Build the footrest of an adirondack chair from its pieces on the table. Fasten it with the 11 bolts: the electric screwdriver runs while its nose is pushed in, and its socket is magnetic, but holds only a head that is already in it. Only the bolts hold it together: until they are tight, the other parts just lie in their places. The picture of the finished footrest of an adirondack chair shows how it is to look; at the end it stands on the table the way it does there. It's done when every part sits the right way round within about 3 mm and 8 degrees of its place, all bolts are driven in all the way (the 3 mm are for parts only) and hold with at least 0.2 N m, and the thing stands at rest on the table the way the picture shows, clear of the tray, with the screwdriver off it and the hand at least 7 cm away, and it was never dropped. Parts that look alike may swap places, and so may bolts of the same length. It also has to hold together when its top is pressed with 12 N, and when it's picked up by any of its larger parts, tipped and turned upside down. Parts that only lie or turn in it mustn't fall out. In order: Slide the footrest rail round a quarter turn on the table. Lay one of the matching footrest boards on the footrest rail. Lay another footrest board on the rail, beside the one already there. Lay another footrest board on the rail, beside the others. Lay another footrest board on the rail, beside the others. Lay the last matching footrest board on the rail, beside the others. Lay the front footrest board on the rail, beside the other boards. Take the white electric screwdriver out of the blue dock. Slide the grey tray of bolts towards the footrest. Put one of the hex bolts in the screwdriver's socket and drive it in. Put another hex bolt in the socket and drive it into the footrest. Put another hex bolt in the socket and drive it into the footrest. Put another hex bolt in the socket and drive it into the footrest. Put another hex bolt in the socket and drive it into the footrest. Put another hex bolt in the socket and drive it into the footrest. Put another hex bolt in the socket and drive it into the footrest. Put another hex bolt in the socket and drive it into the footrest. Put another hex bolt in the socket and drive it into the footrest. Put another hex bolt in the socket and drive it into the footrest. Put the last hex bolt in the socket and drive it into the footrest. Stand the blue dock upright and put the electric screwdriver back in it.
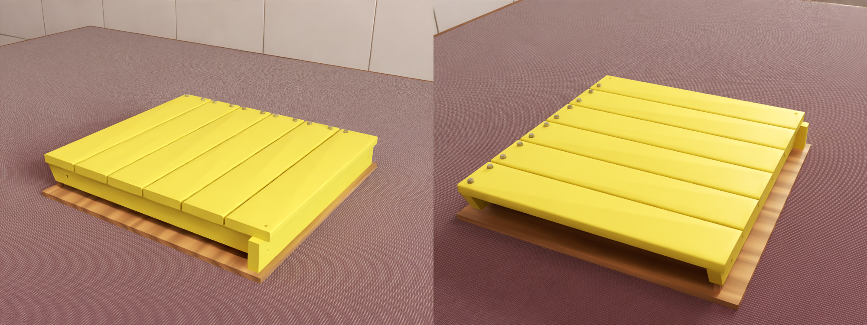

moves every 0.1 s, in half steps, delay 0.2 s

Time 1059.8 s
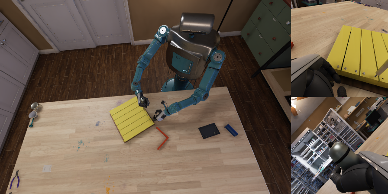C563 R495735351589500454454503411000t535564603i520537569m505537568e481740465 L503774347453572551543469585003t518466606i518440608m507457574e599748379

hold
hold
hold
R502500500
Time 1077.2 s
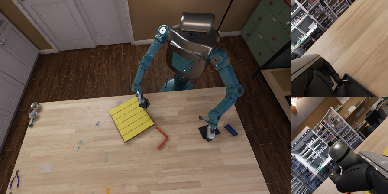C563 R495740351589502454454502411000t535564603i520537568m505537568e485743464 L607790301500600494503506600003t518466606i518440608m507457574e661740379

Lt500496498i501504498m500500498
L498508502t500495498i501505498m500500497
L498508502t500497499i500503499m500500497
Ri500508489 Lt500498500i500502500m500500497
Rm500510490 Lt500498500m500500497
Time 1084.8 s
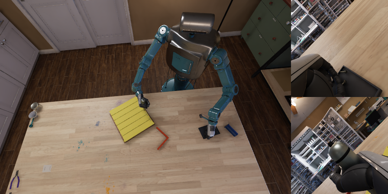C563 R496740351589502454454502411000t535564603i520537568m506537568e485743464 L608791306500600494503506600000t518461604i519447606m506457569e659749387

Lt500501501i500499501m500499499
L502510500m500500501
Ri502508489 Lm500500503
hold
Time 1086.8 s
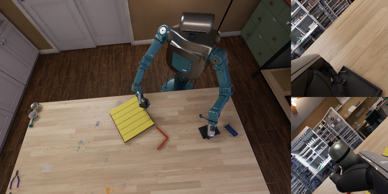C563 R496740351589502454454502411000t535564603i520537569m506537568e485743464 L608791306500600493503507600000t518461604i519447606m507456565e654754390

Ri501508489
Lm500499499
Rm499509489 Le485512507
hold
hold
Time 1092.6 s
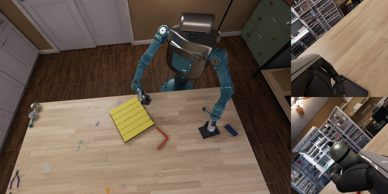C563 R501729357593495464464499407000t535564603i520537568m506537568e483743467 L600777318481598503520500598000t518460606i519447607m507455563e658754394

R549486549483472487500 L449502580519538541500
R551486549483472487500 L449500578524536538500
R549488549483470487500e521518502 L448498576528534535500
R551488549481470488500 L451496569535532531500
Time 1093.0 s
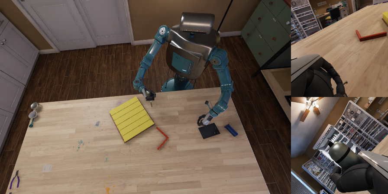C563 R511726368597483483482490402000t535564603i520537568m506537568e488749468 L589777335459588524545497589000t518460606i519447607m507455563e660757401

R551488549481470488500 L453494561542530526500
R551488549483470487500m500509490 L453490557548530523500
R551486549483470487500 L450490555551530520500t500498499i500503499m500500501
R551486549483470487500e523512495 L450488555555528517500m500500502
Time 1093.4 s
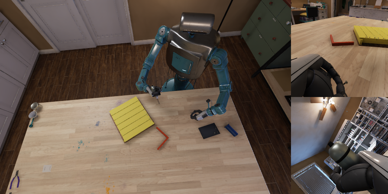C563 R522723379596473507501478402000t535564603i520537568m506537568e493753468 L578775350452567556565484574000t518460606i519447607m507455563e656758399

R551486549481470488500 L450488553555528517500
R549488549483472487500 L450488553555528517500t501496498i501504498
R549488547483472487500m499510490 L450488555553528518500
R545494540486476491500 L452488555552528516500m500500499
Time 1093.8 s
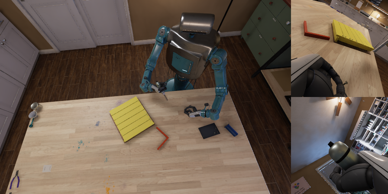C563 R532720391589466530517465408000t535564603i520537568m506537568e499756468 L568771363461533586581469549000t518460606i519448608m507455565e645760393

R541500530486480493500 L454488555550526514500
R534508517491486494500 L459490549544522513500
R528514508493490497500 L466492542535518511500m500500499
R521514502496494499500e504496491 L476494530526514509500
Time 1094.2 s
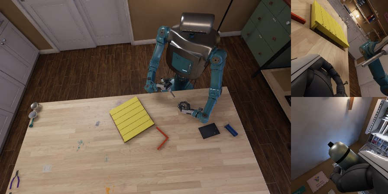C563 R541720398581463546528455415000t535564603i520537568m505537568e505758466 L558766376478493597593467518000t518460606i519448608m507455564e633763392

R514514497m501509489 L484498520517510505500
R509512496 L492500510
R507508496 L496500503502500502500
hold
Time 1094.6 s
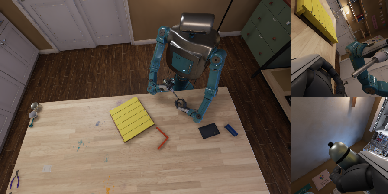C563 R543723398579463548529454416000t535564603i520537568m506537567e507757465 L556766379484482597594468509000t518460606i519448608m507455563e627763393

L500500500500500500500
hold
hold
hold
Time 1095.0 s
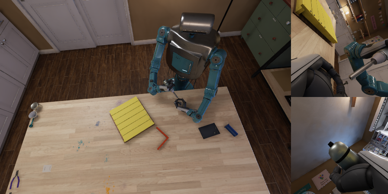C563 R544724398580463548529454416000t535564603i520537568m506537567e507757465 L556765379484482597594468509000t518460606i519448608m507455563e627764393

hold
Rm500510490
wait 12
Lt500496498
hold
hold
hold
hold
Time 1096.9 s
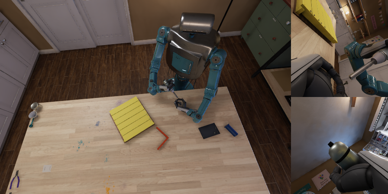C563 R544724398580463548529454416000t535564603i520537568m506537568e507757465 L556765379484482597594468509000t518460606i519448608m507455563e627764393

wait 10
Li500505497
hold
hold
hold
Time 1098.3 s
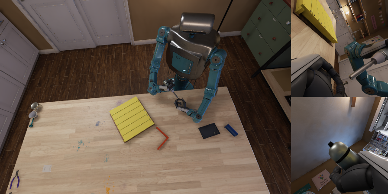C563 R544724398580463548529454416000t535564603i520537568m506537568e507757465 L556765379484482597594468509000t518460606i519448608m507455563e627764393

hold
Rm499509490
hold
hold
hold
hold
Rm501509490
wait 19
Ri501507488
hold
hold
hold
hold
hold
hold
Rm499509490
Ri502508489
hold
hold
hold
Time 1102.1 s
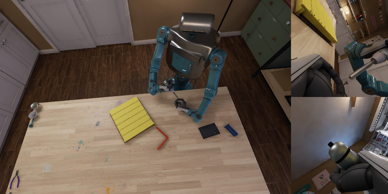C563 R544724398580463548529454416000t535564603i520537568m505537568e507757465 L556765379484482597594468509000t518460606i519448608m507455563e627764393

Ri501508489m500509490 Li501505497
hold
Rm501509490
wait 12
Ri501508490
hold
hold
hold
hold
L498500500t500495498
L494496499i501506496
L492494500
Rm500509490 L494492499
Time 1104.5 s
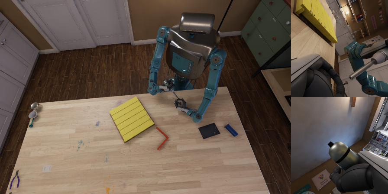C563 R544724398580463548529454416000t535564603i520537568m506537568e507757465 L555765379484482597594468509000t518460606i519448608m507455563e627763393

L496492499
L498492498
L498494500
L496498503
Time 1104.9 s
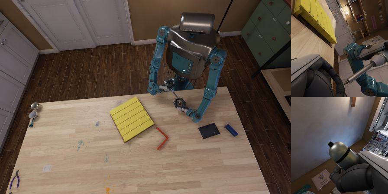C563 R544724398580463548529454416000t535564603i520537568m506537568e507757465 L554764379484482597594468509000t518460606i519448608m507455563e626763393

L497500505
L497500505
hold
L498500502
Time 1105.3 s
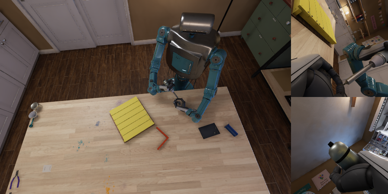C563 R544724398580463548529454416000t535564603i520537568m506537568e507757465 L553763379484482597594468509000t518460606i519448608m507455563e626764393

L498500502
Rm499509489
L500498500492502493500
L502496498482506483500
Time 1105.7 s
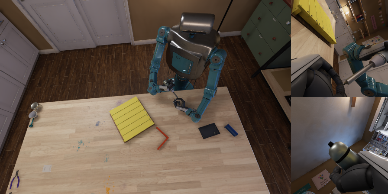C563 R544724398580463548529454416000t535564603i520537568m505537568e507757465 L553763380484482597594468509000t517460606i519448608m507455563e626764393

R502500500498500500500 L503494493472510475500
L503492493470512472500e519470455
Ri502508489m500510490 L503492495470512472500
L504494497468510472500
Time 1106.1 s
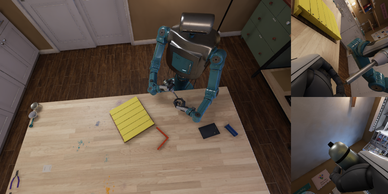C563 R544724398580463548529454416000t535564603i520537568m505537567e507757465 L554763379489500599589455510000t517460606i519448608m507455563e628760387

Rm501510490 L502494498470500482500
L504496499475482497500t501495497
R500498502 L504498501479472508500
L504498501478468513500
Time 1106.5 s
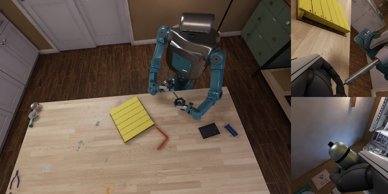C563 R544724397580463548529454416000t535564603i520537568m506537568e507757465 L554763378489522597582448521000t517460606i519448608m507455563e633756383

Ri501508489 L502498502478468513500
L502498502478468513500
L502498502478468513500
L502498502478468511500
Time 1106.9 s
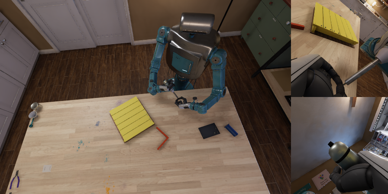C563 R544724398580463548529454416000t535564603i520537568m506537568e507757465 L554763378465535587578460548000t517460606i519448608m507455563e643760392

L500498502480468510500
L501498504480468512500
L501498504478470513500
L501498504478470513500
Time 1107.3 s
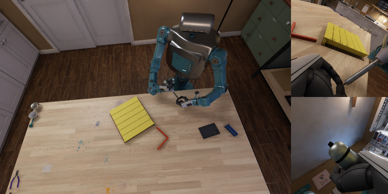C563 R544724398580463548529454416000t535564603i520537568m506537568e507757465 L553763378443544570567476570000t517460606i519448608m507455563e650763404

L501500504478468513500
L501500504478468513500
L501498504478468513500
Rm499509490 L501498504478468511500
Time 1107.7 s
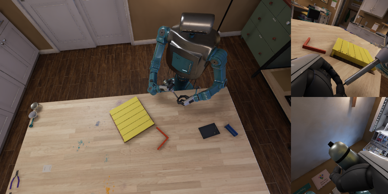C563 R544724398580463548529454416000t535564603i520537568m506537568e507757465 L553763377424548544548496587000t517460606i519448607m507455563e653766420

L501500504478468511500i501505497e488502590
L501500504478468511500e498494578
Ri501508489 L501500504484476510500
hold
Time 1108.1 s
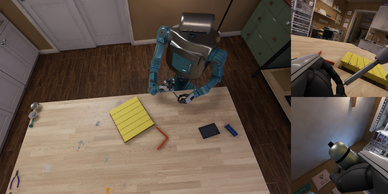C563 R544724398580463548529454416000t535564603i520537568m505537568e507757465 L553763377414547521529512595000t517460606i519448607m507455563e651766438

hold
Rm501509490
L500500500
hold
hold
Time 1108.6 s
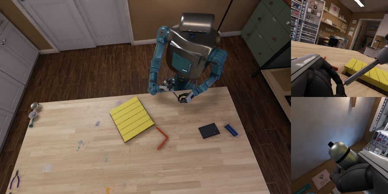C563 R544724398580463548529454416000t535564603i520537568m506537568e507758465 L553763377412545515524515596000t517460606i519448607m507455563e651766442

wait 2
Lt502495498i501504498e509498492
Lt502496498
L502502500t501496498e512496491
L502504500i500503498
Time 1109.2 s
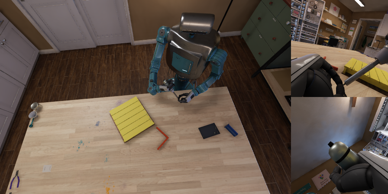C563 R544724398580463548529454416000t535564603i520537568m506537568e507757465 L553763377412545515524516596000t518460606i519448608m507455563e652765441

L504508499t500497498
L506510499m500500501
L506508499
hold
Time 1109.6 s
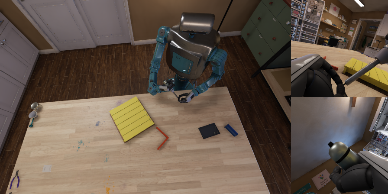C563 R544724398579463548529454416000t535564603i520537568m506537568e507757465 L553764377412545515524515596000t518460606i519448608m507455563e654765440

Rm500509489 Lm500500501
hold
hold
hold
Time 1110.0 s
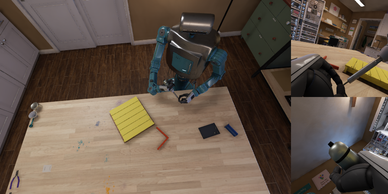C563 R544724398579463548529454416000t535564603i520537568m506537567e507757465 L554765376412545515524515596000t518461606i519448607m507455565e655764440

Lm500500501
Li500502499
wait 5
Rm499510490
hold
hold
hold
hold
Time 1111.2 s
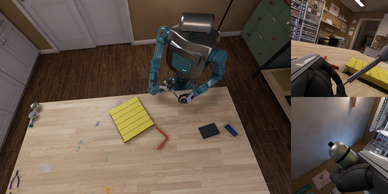C563 R544724398580463548529454416000t535564603i520537568m505537568e507757465 L554765376412545515524515596000t518460606i519448607m507455565e655764440

Rm500510490
hold
Rm501509490
hold
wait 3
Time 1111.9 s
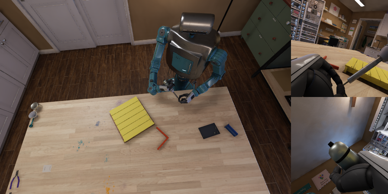C563 R544724398580463548529454416000t535564603i520537568m506537568e507757465 L554765376412545515524515596000t518460606i519448607m507455565e655764440

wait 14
Lt500496497
Rm499509489
hold
Lt501496498
hold
Ri502508489
hold
Rm501510490
hold
hold
hold
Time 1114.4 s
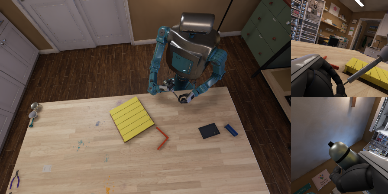C563 R544724398580463548529454416000t535564603i520537568m506537568e507757465 L554765376412545515524515596000t518460606i519448607m507455565e655764440

Ri501508489
Li500502500
Lt500498499i500501500
Lt500501500i500500499
Li500499499
Lt500502500i500498500
Lt500503500i499496500
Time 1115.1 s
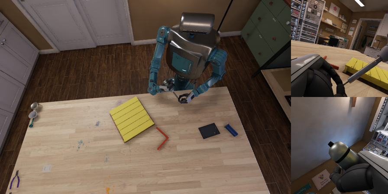C563 R544724398580463548529454416000t535564603i520537568m506537568e507757465 L554765376412545515524515596000t518461606i519448607m507455565e655764440

Rm499509489 Lt500505500i499493500m500500502
Li499494500m500499504
Lm500501506
Ri501508489
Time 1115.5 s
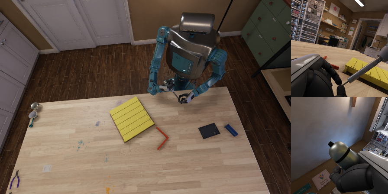C563 R544724398580463548529454416000t535564603i520537568m505537568e507757465 L554765376412545515524515596001t518464606i518442607m507455566e655764440

Lm499500502
R498496500 L500502500m499500502
R496494501 L502502498m500500502
R493488504m501510490 L505506497m500500502
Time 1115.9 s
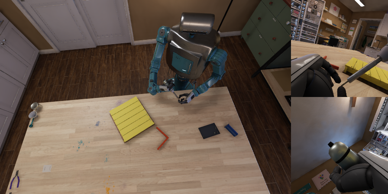C563 R544724398580463548529454416000t535564603i520537568m505537567e507757465 L554765376412545515524515596003t518466606i518440607m506456571e655764440

R487480507 L507510496m500500502
R478476504500504502500e475496509 L508512498
R469476500503506504500 L507512496
R461482490508512507500 L503512495
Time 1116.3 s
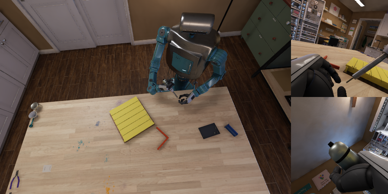C563 R542721398580463548529454416000t535564603i520537568m506537568e504757466 L555766376412545515525515596003t518466606i518439608m506456574e657764439

R457486480510518508500 L496510493500502498500
R453492469513522512500 L483506487503504493500
R448498458517526513500 L465504481503506487500
R445504450517528513500 L445506471506508480500
